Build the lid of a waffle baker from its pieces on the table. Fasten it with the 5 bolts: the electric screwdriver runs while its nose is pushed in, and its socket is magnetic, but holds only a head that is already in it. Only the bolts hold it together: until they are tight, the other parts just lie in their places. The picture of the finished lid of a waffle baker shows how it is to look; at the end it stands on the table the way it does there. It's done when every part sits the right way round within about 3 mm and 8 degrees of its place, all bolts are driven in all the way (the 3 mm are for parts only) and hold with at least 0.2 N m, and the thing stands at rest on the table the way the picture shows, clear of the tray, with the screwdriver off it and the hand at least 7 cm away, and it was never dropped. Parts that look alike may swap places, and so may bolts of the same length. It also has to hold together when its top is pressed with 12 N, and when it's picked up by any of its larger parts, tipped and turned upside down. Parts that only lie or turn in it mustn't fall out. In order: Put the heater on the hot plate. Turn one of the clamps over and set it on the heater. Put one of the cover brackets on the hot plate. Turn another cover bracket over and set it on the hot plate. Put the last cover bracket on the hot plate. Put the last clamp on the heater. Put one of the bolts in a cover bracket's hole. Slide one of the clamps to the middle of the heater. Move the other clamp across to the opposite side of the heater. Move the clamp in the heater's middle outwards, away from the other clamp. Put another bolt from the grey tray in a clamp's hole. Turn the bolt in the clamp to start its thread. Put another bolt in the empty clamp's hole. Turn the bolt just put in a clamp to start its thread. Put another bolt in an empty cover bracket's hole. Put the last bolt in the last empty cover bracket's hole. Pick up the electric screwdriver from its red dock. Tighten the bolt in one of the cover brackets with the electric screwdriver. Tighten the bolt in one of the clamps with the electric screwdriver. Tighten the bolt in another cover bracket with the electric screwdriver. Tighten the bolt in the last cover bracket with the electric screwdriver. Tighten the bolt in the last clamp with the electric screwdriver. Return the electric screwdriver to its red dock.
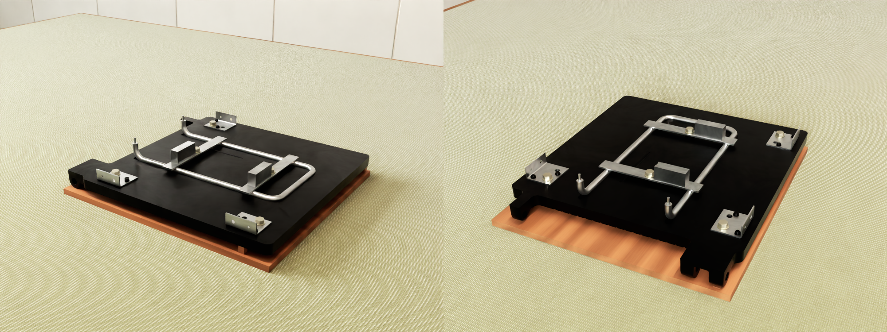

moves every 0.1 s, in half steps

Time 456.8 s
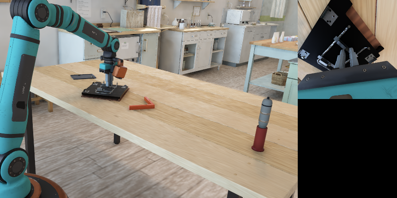C519 R456630664500600500565500576014

R502496501500466500500
R503496503500428500500
R503496505500398500500
R503498505500388500500
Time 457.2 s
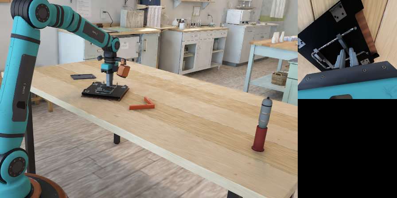C519 R456630665500600499535500594014

R501498504500386500500
R499498504500390500500
R499496502500422500500
R500496500500460500493
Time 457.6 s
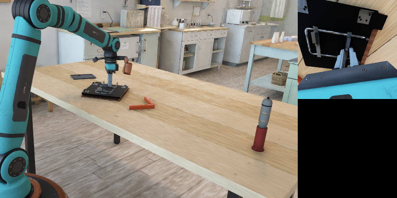C519 R456630666500600499472501596014

hold
R499498498502498501500
R499498498502500501497
hold
